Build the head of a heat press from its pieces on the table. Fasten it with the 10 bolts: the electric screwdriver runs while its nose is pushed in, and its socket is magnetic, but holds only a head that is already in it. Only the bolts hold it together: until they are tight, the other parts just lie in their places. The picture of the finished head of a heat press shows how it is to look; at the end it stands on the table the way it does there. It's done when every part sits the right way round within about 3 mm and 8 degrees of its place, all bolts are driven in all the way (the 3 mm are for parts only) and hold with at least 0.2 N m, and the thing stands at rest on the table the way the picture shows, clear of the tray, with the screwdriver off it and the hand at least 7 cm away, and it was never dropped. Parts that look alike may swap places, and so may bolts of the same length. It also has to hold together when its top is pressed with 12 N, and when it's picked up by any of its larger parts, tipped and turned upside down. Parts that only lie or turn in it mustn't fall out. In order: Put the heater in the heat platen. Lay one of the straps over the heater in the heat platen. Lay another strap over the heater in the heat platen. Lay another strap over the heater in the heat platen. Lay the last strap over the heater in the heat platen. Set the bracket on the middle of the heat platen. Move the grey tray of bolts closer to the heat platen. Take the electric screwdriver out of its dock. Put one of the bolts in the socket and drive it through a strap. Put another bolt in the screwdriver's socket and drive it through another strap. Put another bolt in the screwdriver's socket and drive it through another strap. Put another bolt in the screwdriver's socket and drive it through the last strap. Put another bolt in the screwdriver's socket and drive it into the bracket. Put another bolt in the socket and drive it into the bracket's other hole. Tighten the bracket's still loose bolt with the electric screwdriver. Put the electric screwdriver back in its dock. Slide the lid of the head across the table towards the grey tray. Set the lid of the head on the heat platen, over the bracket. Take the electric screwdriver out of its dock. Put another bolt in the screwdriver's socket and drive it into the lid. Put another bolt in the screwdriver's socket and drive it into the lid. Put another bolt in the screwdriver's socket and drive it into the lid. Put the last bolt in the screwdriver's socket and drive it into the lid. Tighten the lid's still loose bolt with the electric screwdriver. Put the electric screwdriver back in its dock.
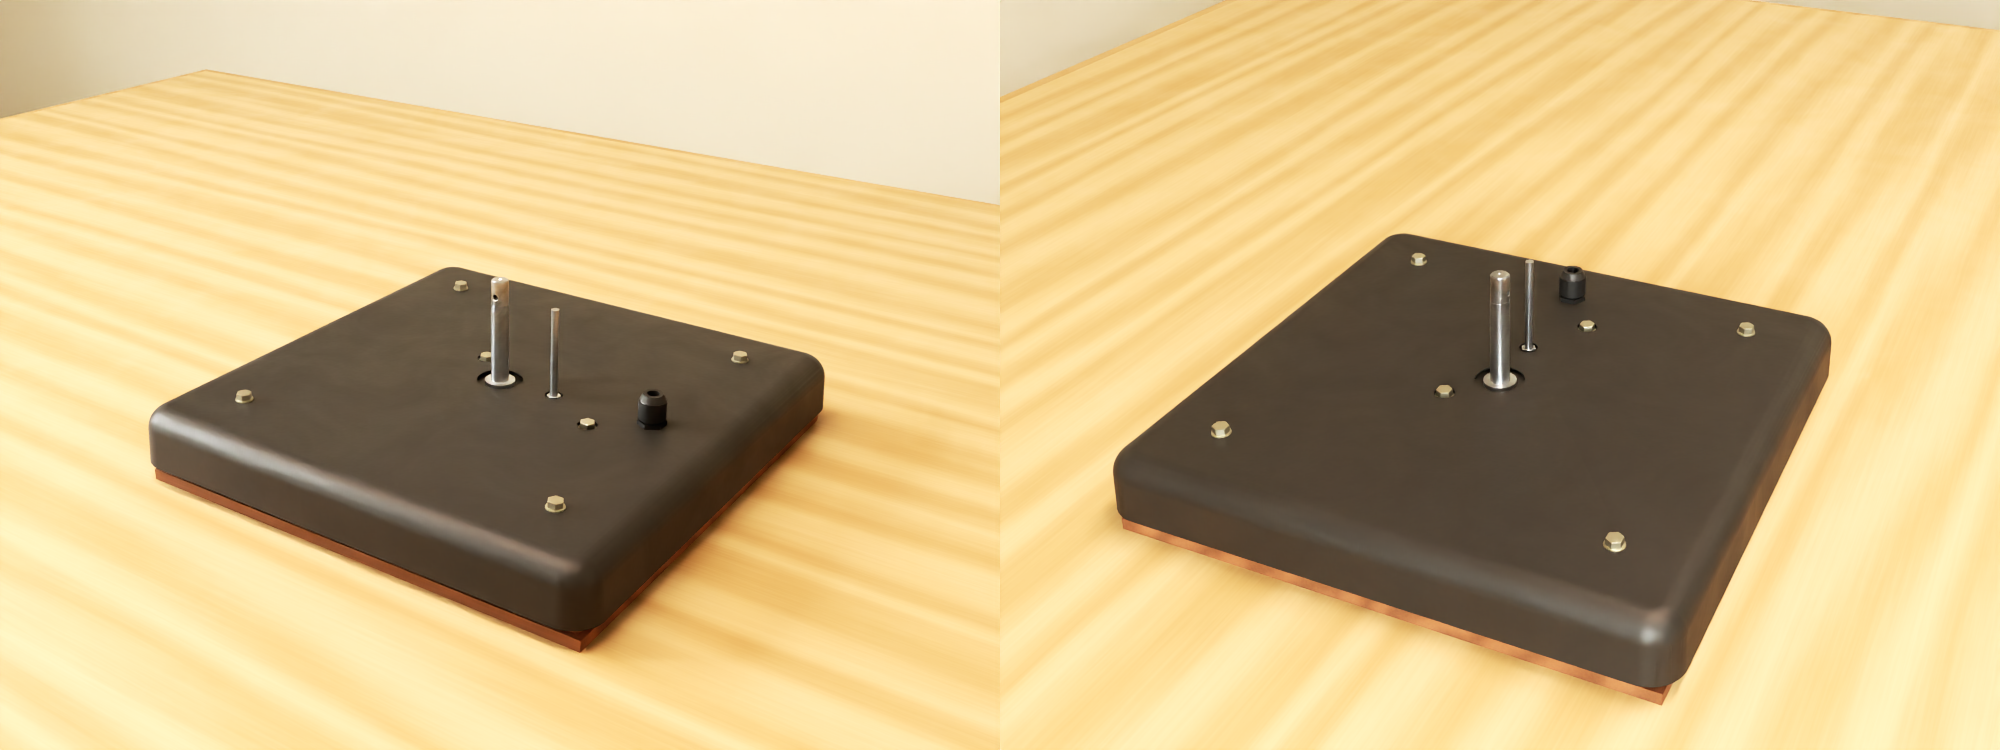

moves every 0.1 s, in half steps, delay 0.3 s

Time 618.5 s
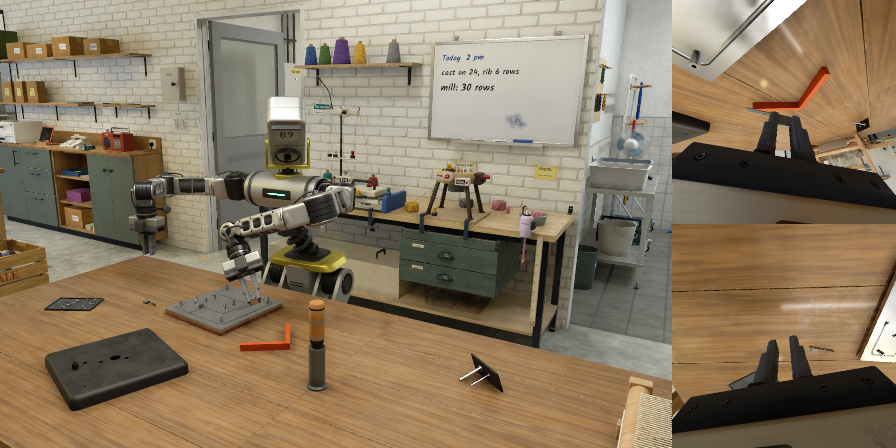C513 R340631690500600499594500465017e337583762 L441639606535577447594470518017e488574614

L452514535489468511500e436514530
L452518535489468509500e431510537
L450512533487468509500
L450512535487468509500e439518542
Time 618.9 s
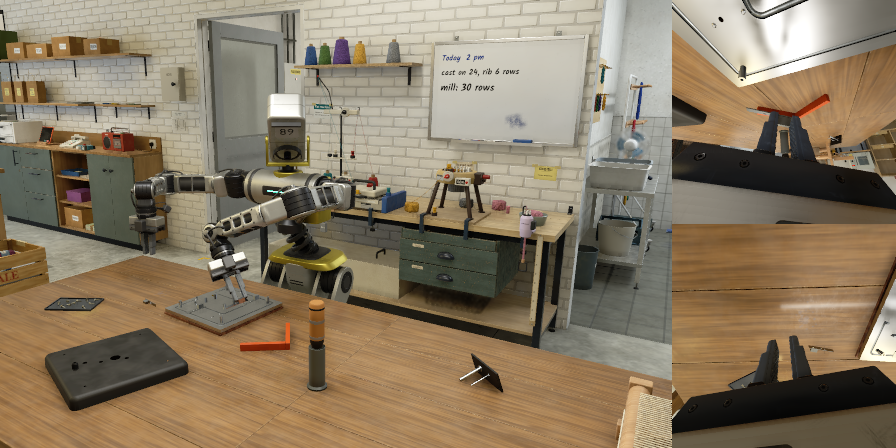C513 R341631690500600499594500465017e337581762 L432641612541576450589479541017e472571619

L450516535487468509500
L452516533487470509500
L458522529489472507500
L466528522492478505500
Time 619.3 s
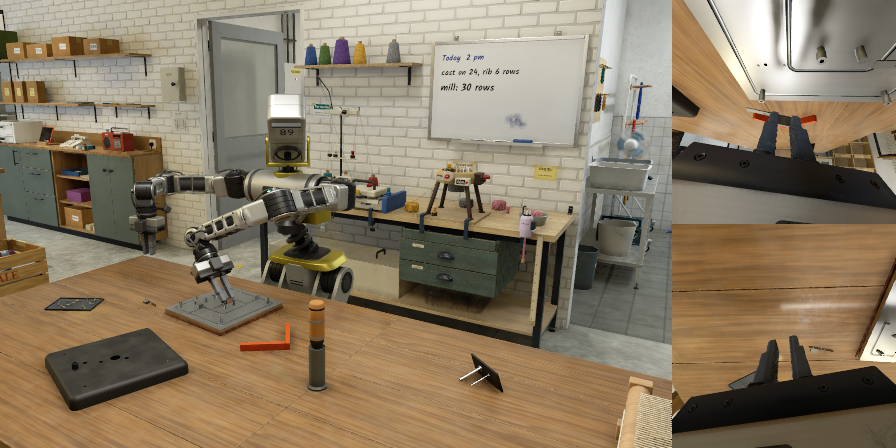C513 R341631690500600499594500465017e337582762 L419645621549575455575491566017e458575628

L483534511496490504500
L496530502
L500516498
hold
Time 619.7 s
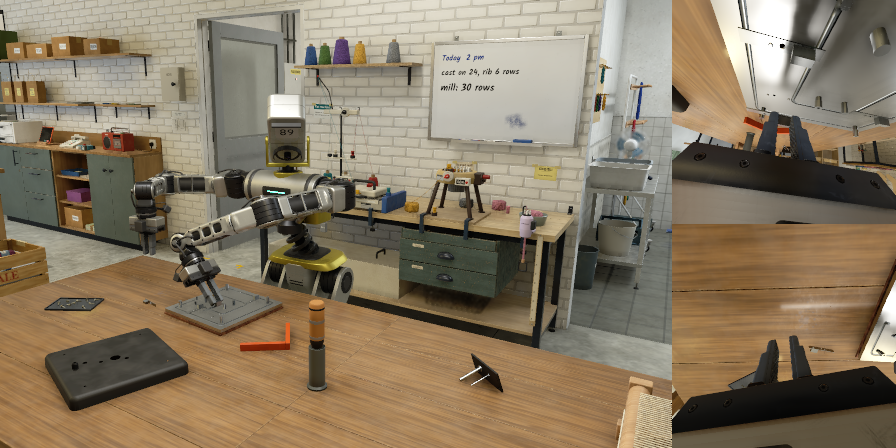C513 R341631690500600499594500465017e337582762 L411650627554574459561499579017e448582638

hold
hold
hold
hold
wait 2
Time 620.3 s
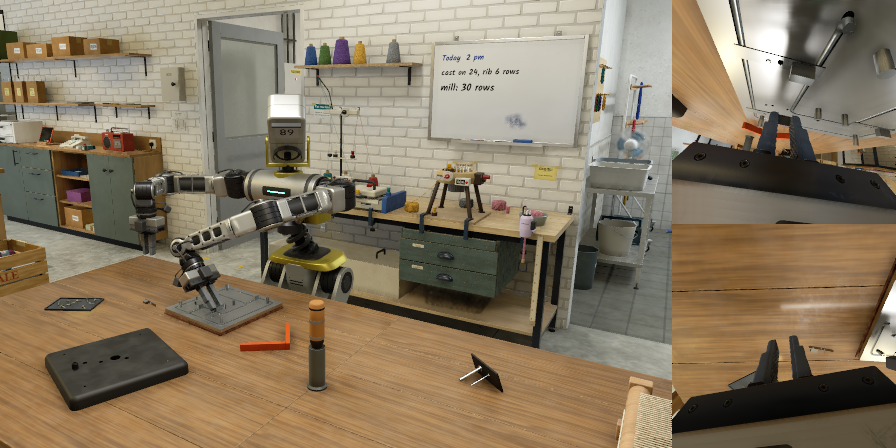C513 R341631690500600499594500465017e337582762 L411654626553574459561500579017e447585639

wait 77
L500506500
L498514500498498502500
L498518500
L498514500498500500500
L500508500
L500504500
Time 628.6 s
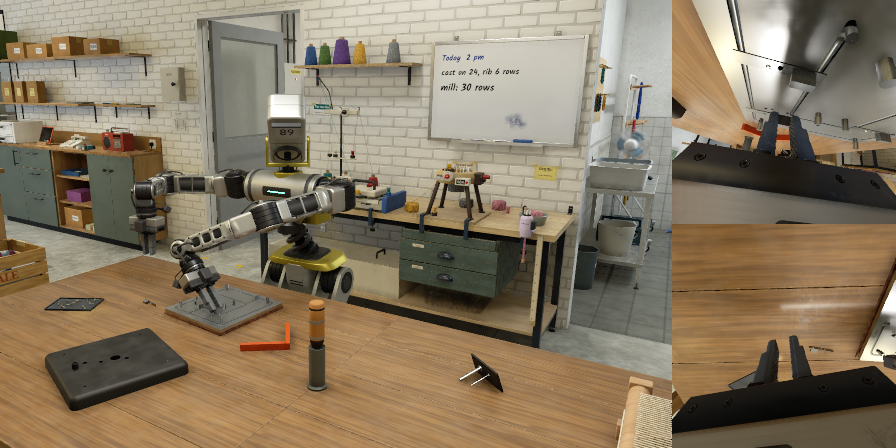C513 R341631690500600499594500465017e337582762 L410655626553574459560501580017e447586639

hold
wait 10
L500502500500500502514
L500502500500500502510
hold
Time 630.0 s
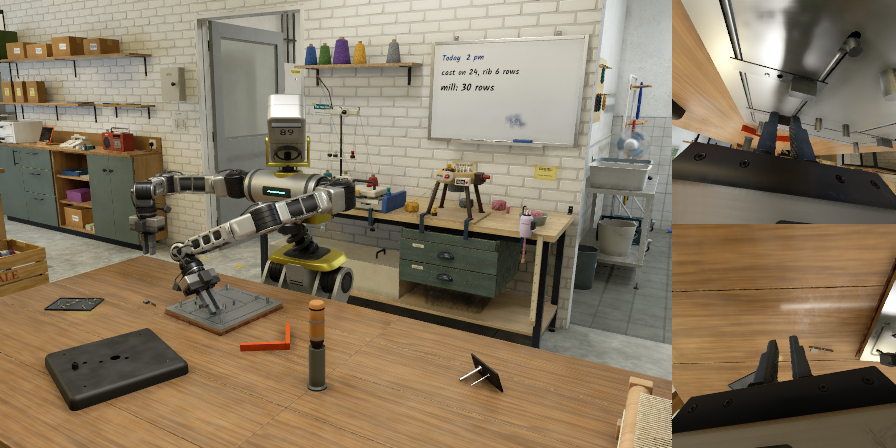C513 R341631690500600499594500465017e337582762 L410657626553574458560501580017e447588640

hold
hold
hold
hold
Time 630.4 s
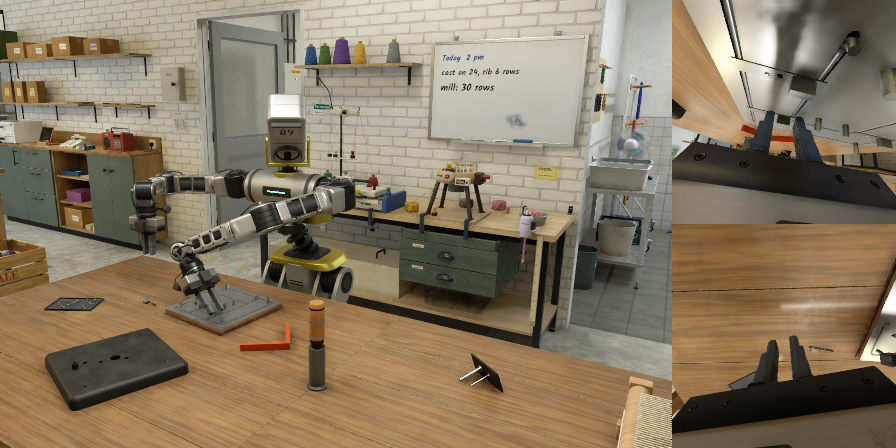C513 R341631690500600499594500465017e337582762 L410657626553574458560502580027e447587640

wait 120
E490500
E465500
E432500
E404500
E391500
E398500
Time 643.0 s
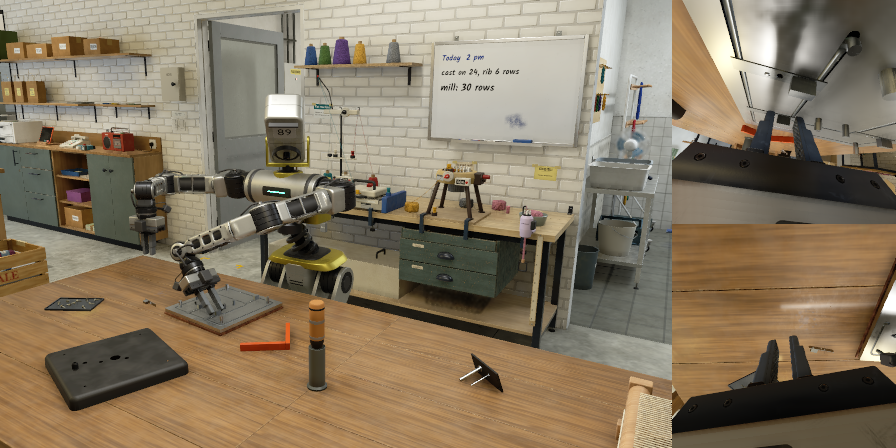C513 R341631690500600499594500465017e337582762 L410657626553574458560502580027e447587640

E424500
hold
hold
hold
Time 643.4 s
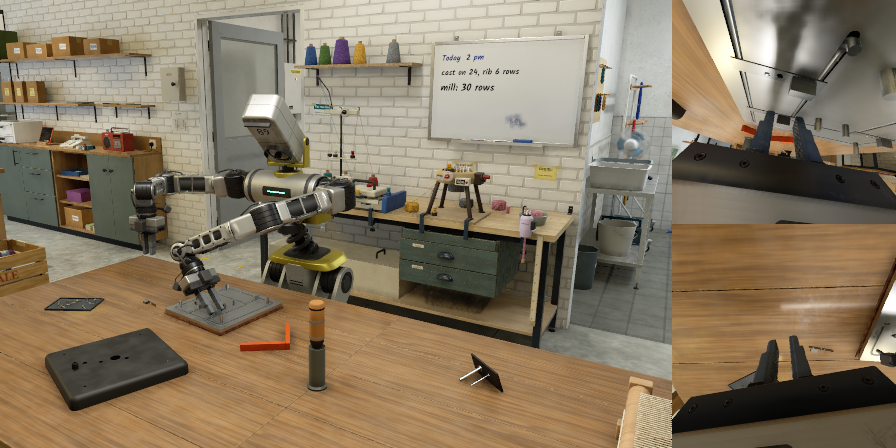C513 R341631690500600499594500465017e337582762 L410657626553574458560502580027e447587640

hold
hold
hold
hold
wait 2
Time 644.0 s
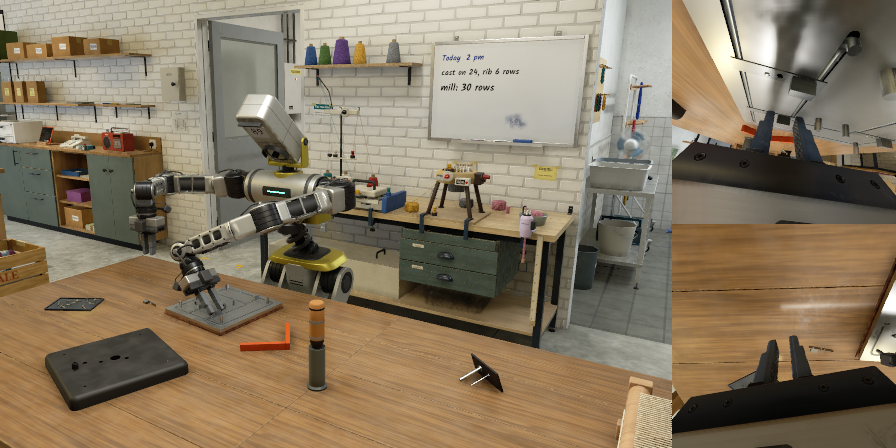C513 R341631690500600499594500465017e337582762 L410657626553574458560502580027e447587640

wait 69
R501502497500498500500 L498498501
R505508485501490497500 L493484507
R510516475501480497500 L489464509500500500505
R512518466501470497500 L491440508e498458497
R513520461501466497504e492520458 L499430506503504501500
R515520460501464497500 L515438498507514500500
R514518458501464497497 L530454491513524501500
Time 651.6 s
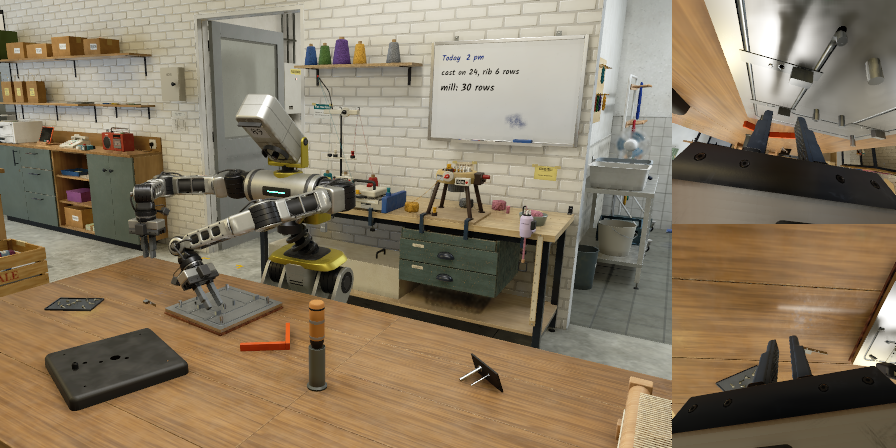C513 R342633686501600500597499476017e336583759 L409651628553574458560502580032e446585640

R514522458501464494500 L537476488517530501500e548448456
R512522459501464494500e500514455 L541490486517530501503
R513524461501464497500 L542496488517530501500e554468461
R513524461501464497500 L540498489519532500495
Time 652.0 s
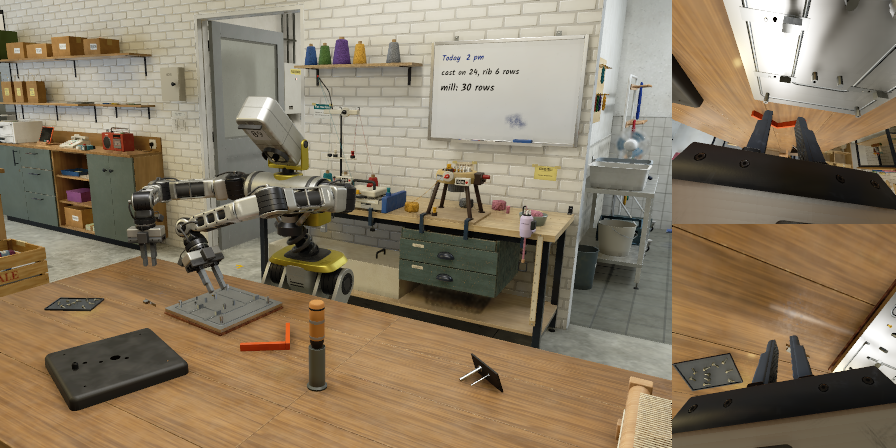C513 R345638677504600501600496504018e335587749 L413639627546578457571497570032e452574634

R512520459500464496500 L540494489517532501500
R515522460500464496500 L540496489517532501500
R515522460501464497500 L542496488517532501500
R515522460501464497500 L542494488517532501500
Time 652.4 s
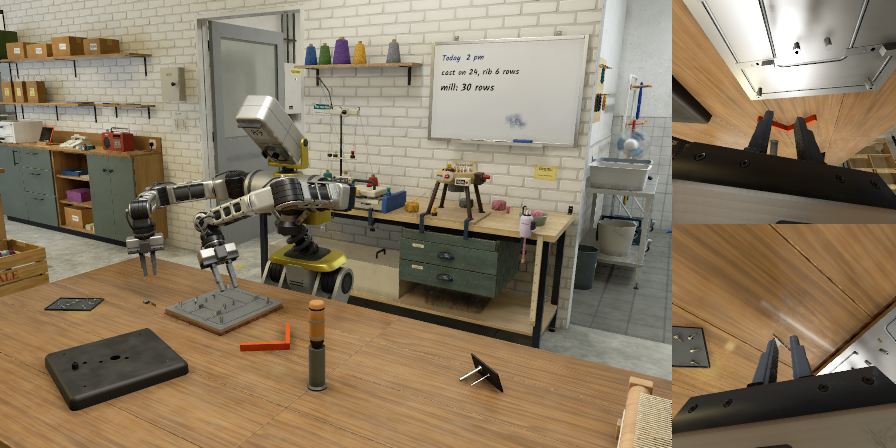C513 R348643668506600504595493531018e335590738 L422638624535584458586490550030e464566625

R515524460501464497500 L543492489517530501500
R513524464501466497500 L541492491516530499500
R511518469499472498500 L542494492516532499500e571490486
R508512479499480498500 L544494491517532501500
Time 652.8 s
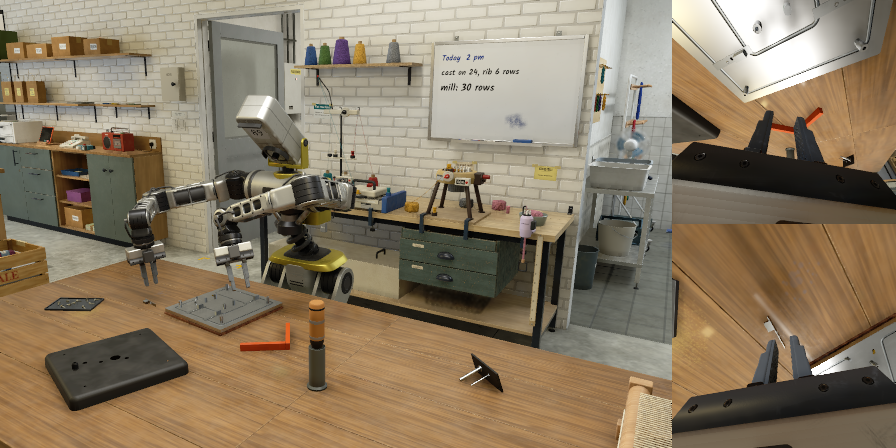C513 R351648659508599507582490556018e337593728 L431636622523589462596486525030e479563618

R504506491 L544494491517532501500
L543496489517532501500
R500500500 L544494491517532501500
L542494492517530501500
